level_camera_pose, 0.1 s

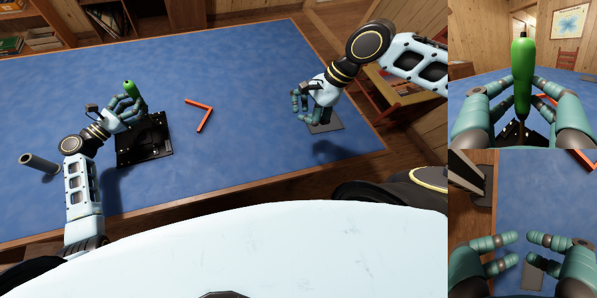R 224 418 313, -25 97 -8, -33 0 95, 9, tips 19 -13 109, 19 13 109, -19 13 109, -19 -13 109. L -288 446 398, 62 -3 78, 78 0 -62, 22, tips 19 20 130, 19 -19 130, -19 -19 130, -19 20 131. Base. Camera 1369, 0 90 44, 100 0 0
R556604328475597492467500595009t500500500i500500500m500500500r500500500 L428611349562497578578500438022t500500500i500500500m500500500r500500500 B500500500

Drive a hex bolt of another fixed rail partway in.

Ri500499500 L428613349562497578578499438007t499473487i499539476m500541473r500458473
